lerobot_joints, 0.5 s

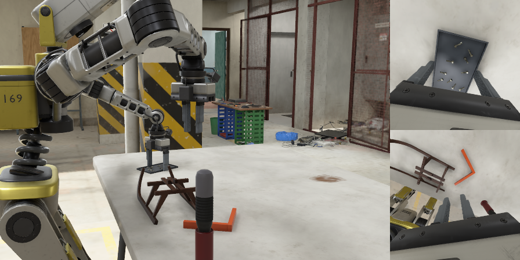R joints 127 50 -119 117 -69 80 20, 380 -200 272, 0 0 -100, 64 -77 0, 26. L joints 65 66 -91 81 -97 65 42, 432 428 14, 0 0 -100, 43 -90 0, 96. Torso joints 413. Base. Camera 27 -1250 447, 32 93 -16, 95 -32 0
{"right_j1.pos": 126.8, "right_j2.pos": 49.6, "right_j3.pos": -119.2, "right_j4.pos": 117.4, "right_j5.pos": -69.2, "right_j6.pos": 80.0, "right_j7.pos": 19.9, "right_grip.pos": 23, "left_j1.pos": 64.8, "left_j2.pos": 65.6, "left_j3.pos": -90.9, "left_j4.pos": 81.1, "left_j5.pos": -97.3, "left_j6.pos": 65.0, "left_j7.pos": 42.4, "left_grip.pos": 87, "t1.pos": 413.4, "forward.pos": 0.0, "left.pos": 0.0, "turn_left.pos": 0.0}

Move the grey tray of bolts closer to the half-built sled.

{"right_j1.pos": 126.9, "right_j2.pos": 49.9, "right_j3.pos": -119.3, "right_j4.pos": 117.6, "right_j5.pos": -69.3, "right_j6.pos": 80.0, "right_j7.pos": 19.9, "right_grip.pos": 23, "left_j1.pos": 67.4, "left_j2.pos": 69.2, "left_j3.pos": -89.5, "left_j4.pos": 87.7, "left_j5.pos": -97.9, "left_j6.pos": 69.0, "left_j7.pos": 49.4, "left_grip.pos": 73, "t1.pos": 413.6, "forward.pos": 0.0, "left.pos": 0.0, "turn_left.pos": 0.0}
